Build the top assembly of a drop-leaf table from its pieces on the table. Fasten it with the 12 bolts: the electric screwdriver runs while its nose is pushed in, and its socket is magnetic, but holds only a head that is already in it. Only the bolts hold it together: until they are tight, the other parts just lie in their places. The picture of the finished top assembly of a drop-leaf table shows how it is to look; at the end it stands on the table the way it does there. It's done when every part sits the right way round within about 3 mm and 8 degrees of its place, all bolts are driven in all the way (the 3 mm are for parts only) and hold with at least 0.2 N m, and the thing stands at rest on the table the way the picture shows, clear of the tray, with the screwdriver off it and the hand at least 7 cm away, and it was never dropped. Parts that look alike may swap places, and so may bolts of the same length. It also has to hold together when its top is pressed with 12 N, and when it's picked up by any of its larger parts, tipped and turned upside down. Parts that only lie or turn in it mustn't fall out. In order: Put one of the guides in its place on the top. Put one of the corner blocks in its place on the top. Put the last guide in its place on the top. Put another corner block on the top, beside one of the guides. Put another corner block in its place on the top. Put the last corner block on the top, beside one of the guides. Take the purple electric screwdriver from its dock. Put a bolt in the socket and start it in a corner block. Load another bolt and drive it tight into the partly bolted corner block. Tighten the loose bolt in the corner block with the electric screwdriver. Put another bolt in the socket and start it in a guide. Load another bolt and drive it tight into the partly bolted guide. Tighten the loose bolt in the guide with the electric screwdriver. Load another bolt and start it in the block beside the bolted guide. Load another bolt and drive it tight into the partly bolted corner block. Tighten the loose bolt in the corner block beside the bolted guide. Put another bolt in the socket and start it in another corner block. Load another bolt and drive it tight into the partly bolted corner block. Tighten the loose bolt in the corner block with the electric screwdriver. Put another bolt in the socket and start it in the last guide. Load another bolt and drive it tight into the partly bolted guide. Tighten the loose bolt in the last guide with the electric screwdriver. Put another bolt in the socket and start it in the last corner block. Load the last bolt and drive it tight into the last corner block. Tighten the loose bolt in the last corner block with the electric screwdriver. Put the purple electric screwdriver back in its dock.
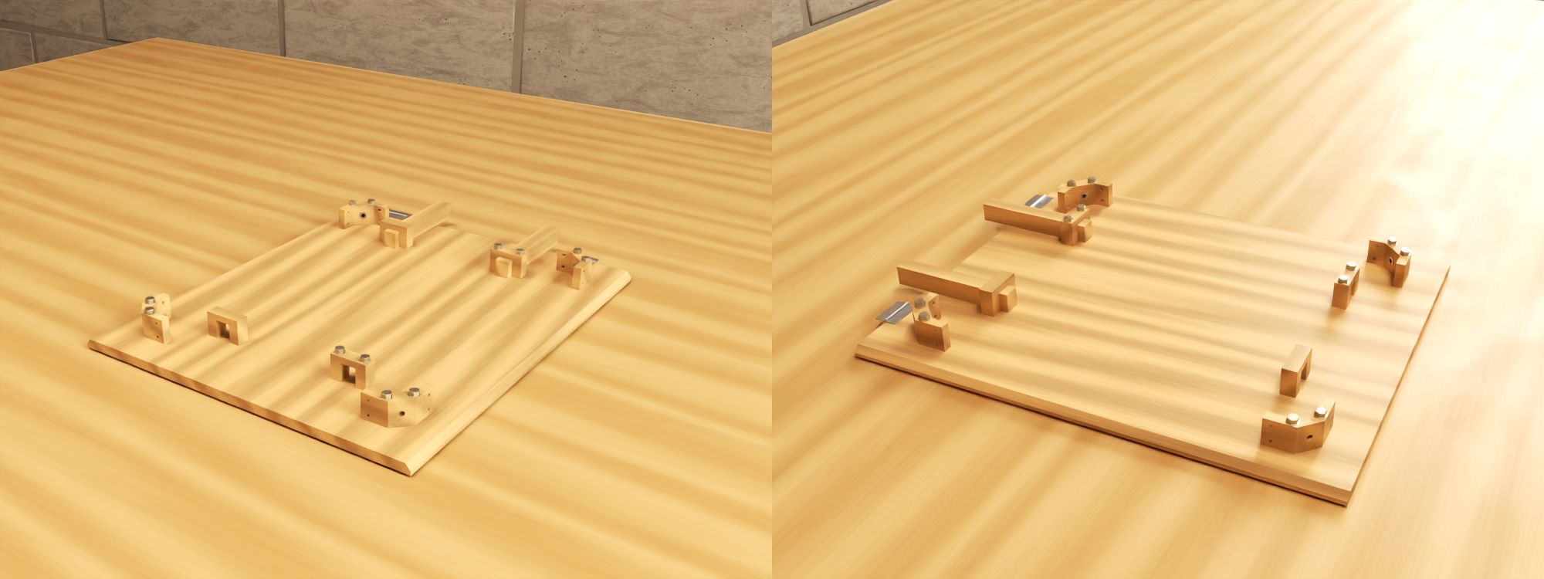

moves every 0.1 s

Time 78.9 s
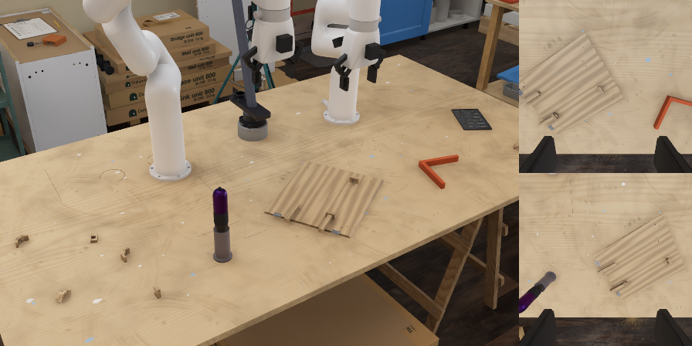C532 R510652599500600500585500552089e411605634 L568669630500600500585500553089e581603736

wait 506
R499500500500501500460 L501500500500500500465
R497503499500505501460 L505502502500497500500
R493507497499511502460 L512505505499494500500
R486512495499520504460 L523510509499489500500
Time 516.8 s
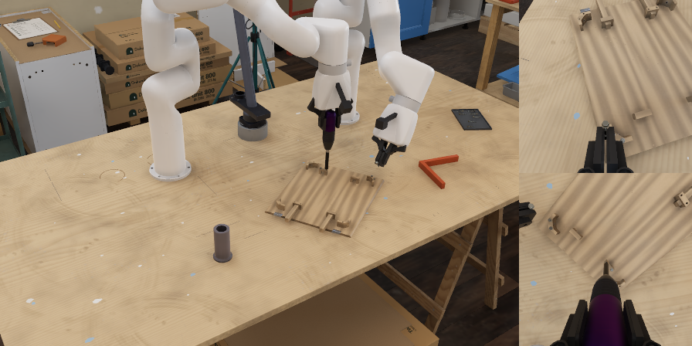C532 R551698630502600500405502468035e448603637 L587721616460582458427500569002e578603711

hold
R499505500
hold
hold
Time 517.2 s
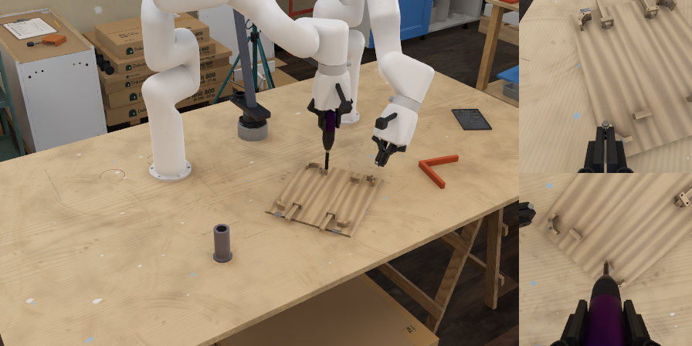C532 R551698630502600500405502468035e449603637 L587721616460582458427500569002e578603711

R499505501
hold
hold
R498505500
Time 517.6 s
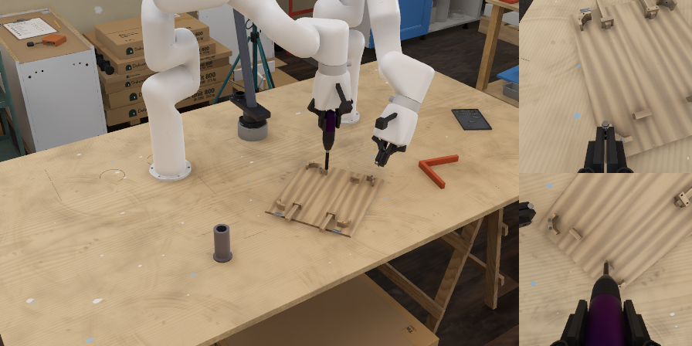C532 R551698630501600500405501468035e449603637 L587721616460582458427500569002e578603711

hold
hold
hold
hold
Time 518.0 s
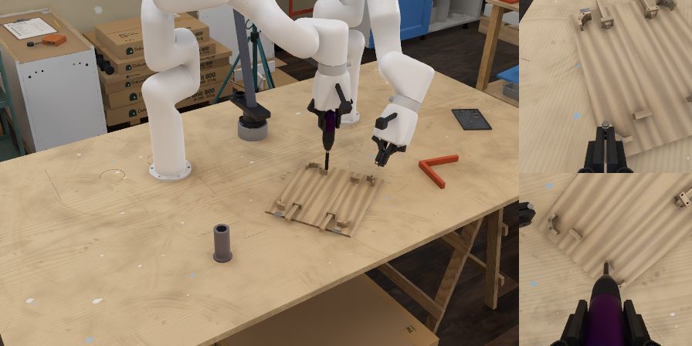C532 R551698630502600500405502468035e449603637 L587721616460582458427500569002e578603711

hold
R498505501
hold
hold
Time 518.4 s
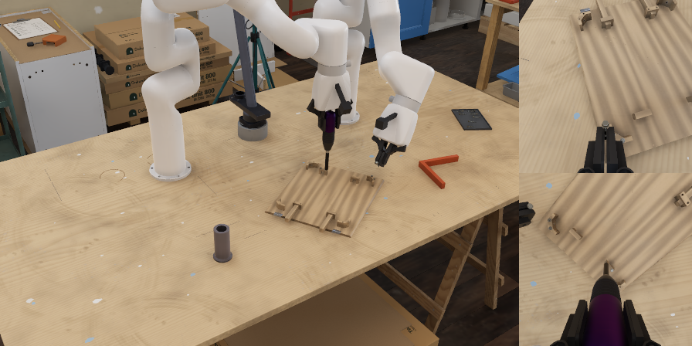C532 R551698630502600500405502468035e448603637 L587721616460582458427500569002e578603711

hold
hold
hold
R498505500
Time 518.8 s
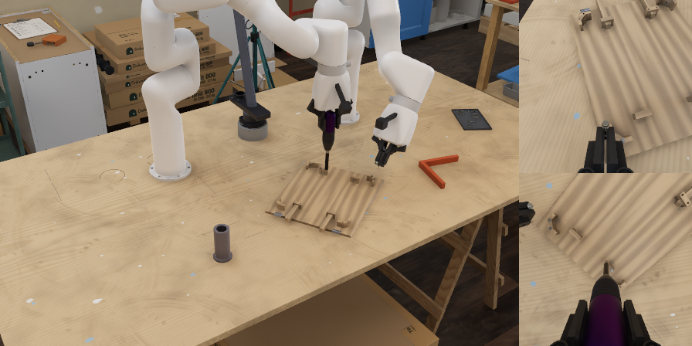C532 R551698630502600500405502468035e448603637 L587721616460582458427500569002e578603711

hold
R499505500
hold
R498505500
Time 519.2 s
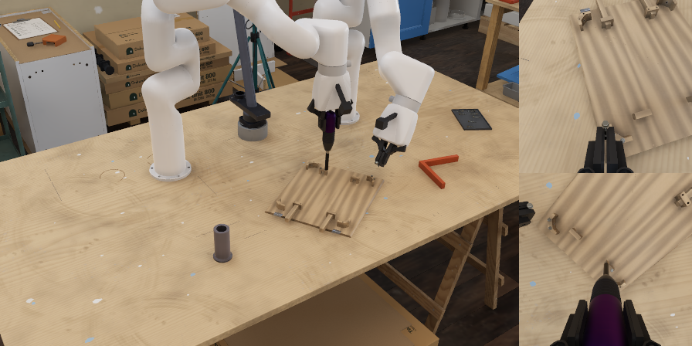C532 R551699630502600500405502468035e449603637 L587721616460582458427500569002e578603711

hold
hold
hold
hold
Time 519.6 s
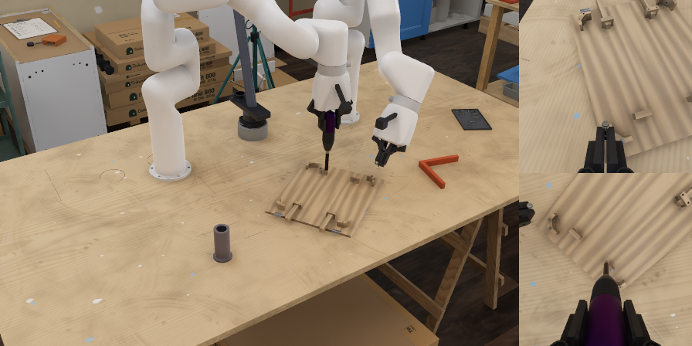C532 R551699630502600500405502468035e449603637 L587721616460582458427500569002e578603711

R498505501
hold
hold
hold
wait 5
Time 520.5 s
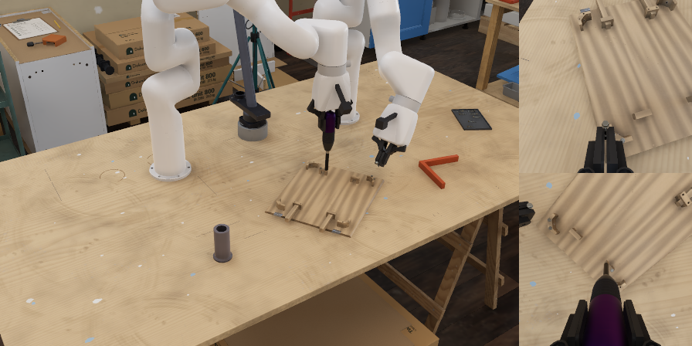C532 R551699630502600500405502468035e449603637 L587721616460582458427500569002e578603711

R499502500
R499500500
R499499500
hold
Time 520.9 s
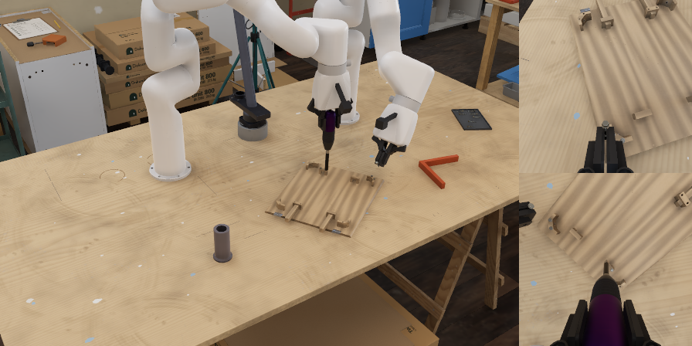C532 R551698630502600500405502468035e448603637 L587721616460582458427500569002e578603711

R500501500
hold
hold
hold
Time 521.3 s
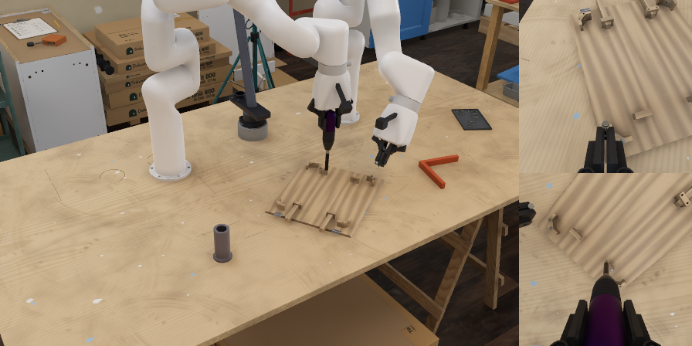C532 R551698630502600500405502468035e449603637 L587721616460582458427500569002e578603711

hold
hold
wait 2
R498501499501500500500
R495501496504500497500
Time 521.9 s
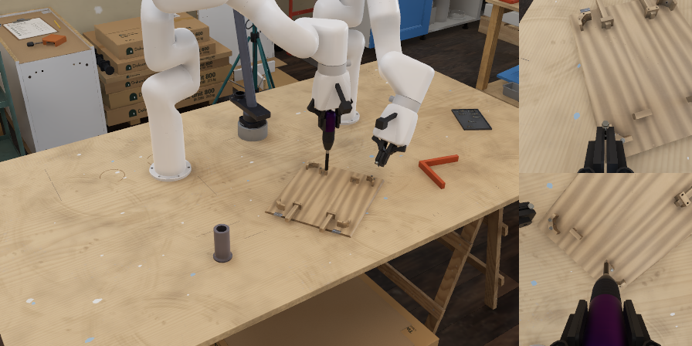C532 R550698629503600501405503468035e448603637 L587721616460582458427500569002e578603711

R491501491507500494500
R488502487510500492500
R486503485511500491500
R485505483511500490500
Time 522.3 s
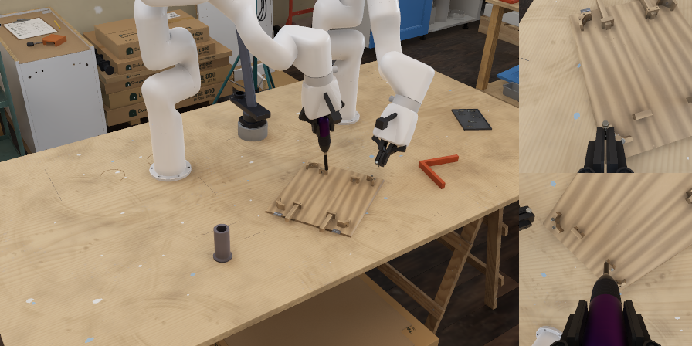C532 R545699624516597517407521470035e441602642 L587721616460582458427500569002e578603711

R486506484510500490500
R487506485509501491500
R489506487507501493500
R493504492503500497500
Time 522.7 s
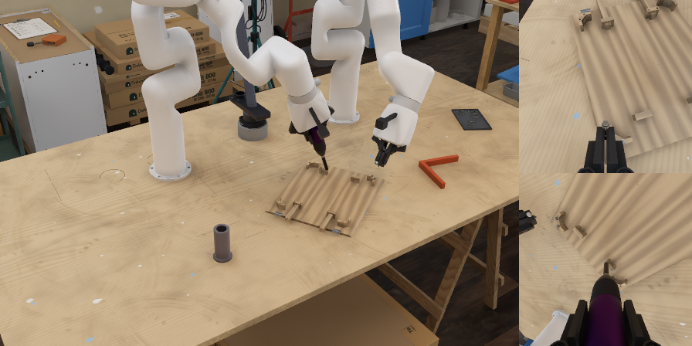C532 R540701618530591530411538474035e437602644 L587721616460582458427500569002e578603711

R497502495500500499500
R498499497
R498497498
R500495499
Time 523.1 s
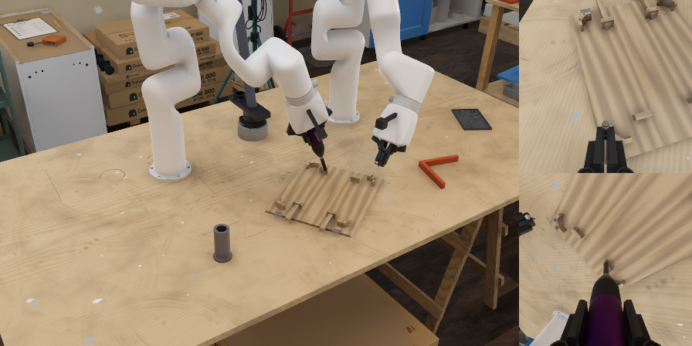C532 R539701618529591530411537474035e436602644 L587721616460582458427500569002e578603711

R501494501
hold
hold
hold
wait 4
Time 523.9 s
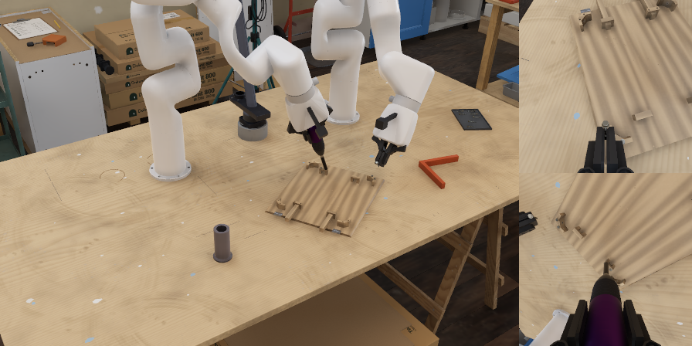C532 R539700618529591529411537474035e436602645 L587721616460582458427500569002e578603711

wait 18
R500497500
R500491499
R504484496501500499500
R513479488502500498500
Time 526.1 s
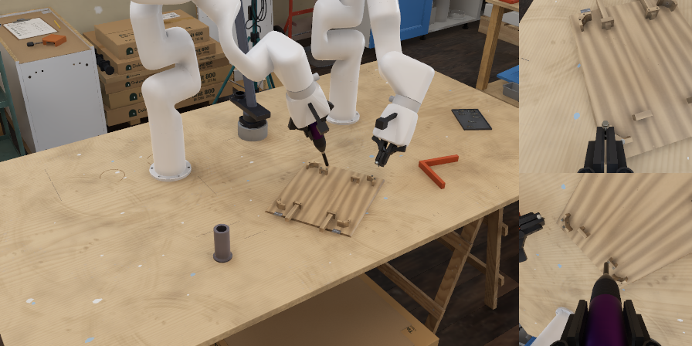C532 R540696617530591530411538474035e435602646 L587721616460582458427500569002e578603711

R522478480504500497500
R531479473505500496500
R535483469506500496500
R538485468506500495500
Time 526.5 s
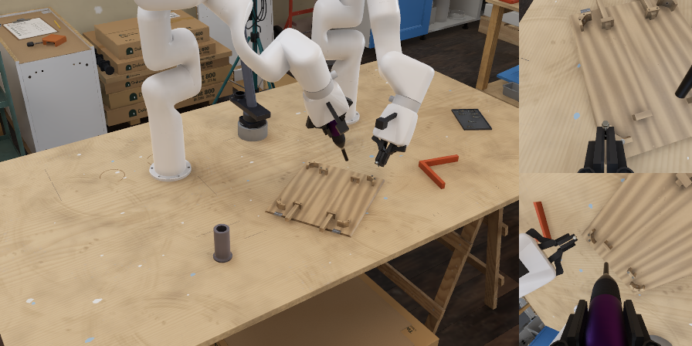C532 R553688605534587536413544477035e443602636 L587721616460582458427500569002e578603711

R538485467506500494500
R533487471505500495500
R526491478504500496500
R518498490
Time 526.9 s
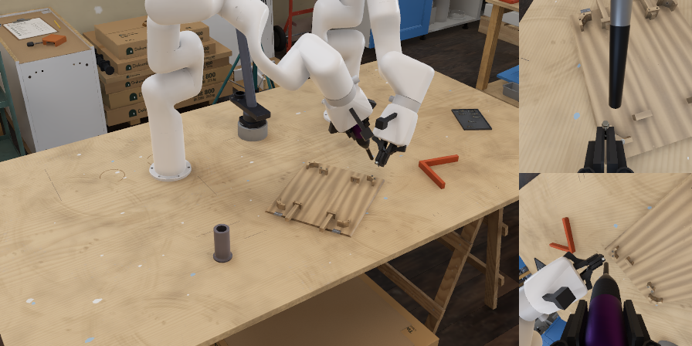C532 R566684594539582542416551480035e453606624 L587721616460582458427500569002e578603711

R509504499
hold
hold
R500499499
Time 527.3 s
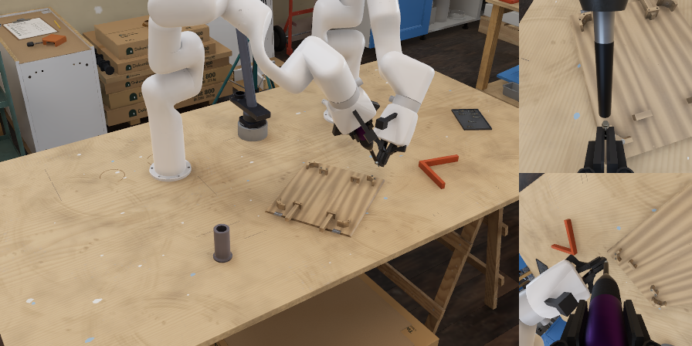C532 R567685595540582542416551480035e455607622 L587721616460582458427500569002e578603711

hold
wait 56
L500499499
L499498497
L498497496
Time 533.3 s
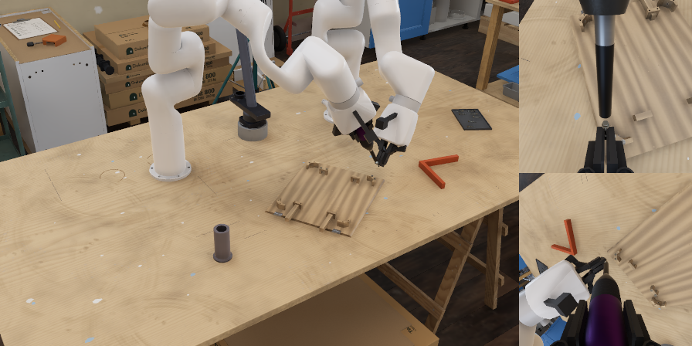C532 R567685595540582542416551480035e455607622 L587721616460582458427500569002e578603711

L498497497
L499496499
L500496499
hold
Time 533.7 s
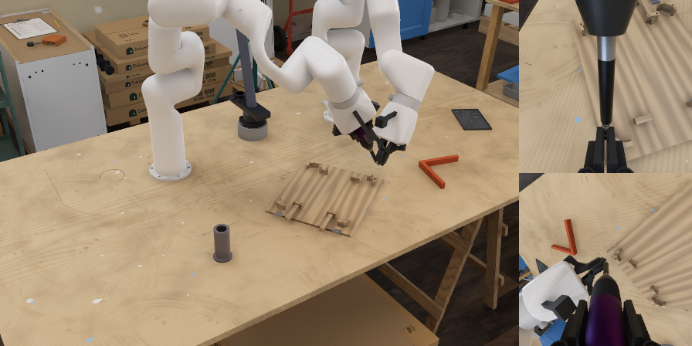C532 R567685595540582542416551480035e455607622 L586719615460582458427500569002e578603712

L499499499
hold
L499498499
hold
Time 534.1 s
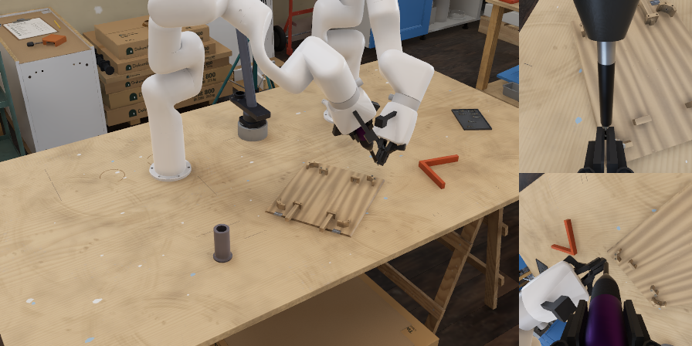C532 R567685595540582542416551480035e455607622 L586719615460582459427500569002e578603712

hold
L499499500
hold
L499498499
